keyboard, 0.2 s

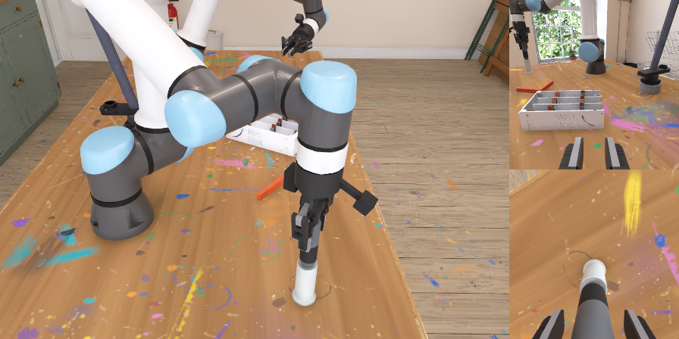R 102 494 534, 0 100 2, -51 2 -86, 55. L 129 493 1507, -50 24 -83, -86 0 51, 20. Camera 1437, 0 56 83, 100 0 0

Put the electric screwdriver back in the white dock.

R> z2
